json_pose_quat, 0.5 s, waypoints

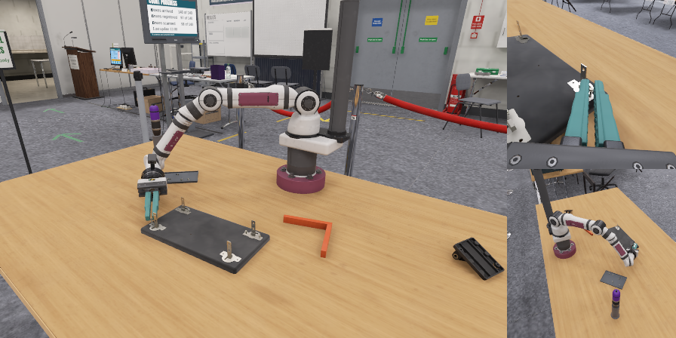R 496 -172 797, 61 75 -26, 78 -63 0, 6. Camera 907 504 1232, -73 -57 -38, -62 79 0
{"arm": {"position": [0.496, -0.172, 0.797], "rotation": [0.260, -0.717, -0.343, -0.548], "gripper": 0.006}}

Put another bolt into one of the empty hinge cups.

{"arm": {"position": [0.496, -0.172, 0.794], "gripper": 0.000}}
